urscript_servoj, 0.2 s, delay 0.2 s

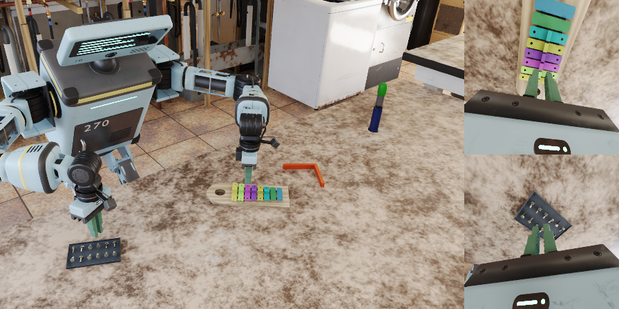R joints 123 46 -89 97 -90 91 23, 548 -252 96, 0 0 -100, 47 -88 0, 10. L joints 117 43 -84 86 86 -93 91, 585 271 78, 0 0 -100, 75 -66 0, 14. Torso joints 322. Base. Camera 1482 -535 915, -66 54 -53, 62 78 3
servoj([2.1522, 0.8003, -1.5593, 1.6862, -1.5627, 1.5850, 0.4012]) # right
rq_move(233) # right
servoj([2.0505, 0.7531, -1.4586, 1.5096, 1.4997, -1.6197, 1.5943]) # left
rq_move(223) # left
set_torso([0.322])
set_base([0.000, 0.000, 0.0000])

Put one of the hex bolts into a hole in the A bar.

servoj([2.1216, 0.7696, -1.5626, 1.6853, -1.5873, 1.5639, 0.7307]) # right
rq_move(232) # right
servoj([2.0554, 0.7538, -1.4546, 1.5086, 1.5033, -1.6288, 1.5929]) # left
